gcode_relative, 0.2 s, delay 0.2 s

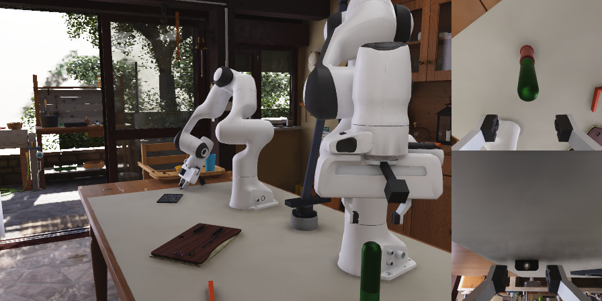R 206 -799 18, 54 -2 -84, 3 100 -1, 39. L 367 681 285, 1 0 -100, 87 -50 1, 58. Camera 863 1145 487, -42 -90 -14, -90 43 -1

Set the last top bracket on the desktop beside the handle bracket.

T1 G91 G1 X-5.7 Y0.5 Z11.0 A0.4 B0.8 C0.0 S39.0
